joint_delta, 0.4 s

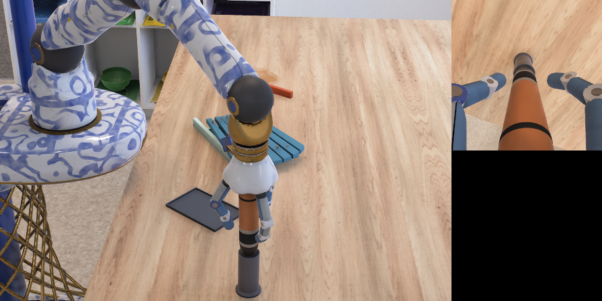R joints 37 49 -9 70 13 65 -49, 490 -367 153, 1 9 -100, 100 0 1, 57, tips 0 -37 147, 32 18 147, -31 18 147. Torso joints 529. Base. Camera 531 -1468 903, -7 87 -48, 100 8 0

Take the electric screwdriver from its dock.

R500502500502501496499501t500499500i501501500m499501500
